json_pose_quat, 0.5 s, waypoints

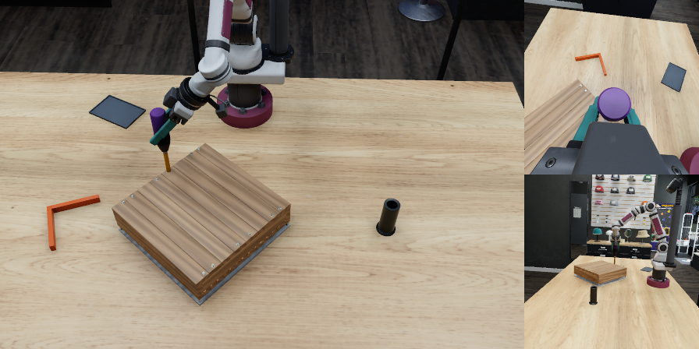R 347 -177 225, 0 -63 -78, -100 0 1, 36. Camera 1241 123 1080, -67 -4 -74, -5 100 -1
{"arm": {"position": [0.347, -0.177, 0.225], "rotation": [0.239, 0.667, -0.665, 0.235], "gripper": 0.036}}

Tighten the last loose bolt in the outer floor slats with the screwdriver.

{"arm": {"position": [0.347, -0.177, 0.221], "rotation": [0.236, 0.667, -0.667, 0.234], "gripper": 0.001}}
